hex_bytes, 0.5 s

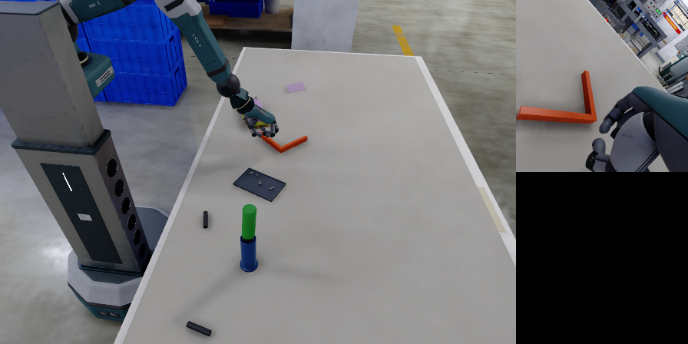R 19 728 1009, 0 100 -3, 100 0 -5, 3, tips 17 34 106, 18 60 108, 7 44 74. Base. Camera 1551, 0 66 75, 100 0 0

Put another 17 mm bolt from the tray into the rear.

2AE7E28F080C7AF9ACF3380080080080280E808800800800800800800
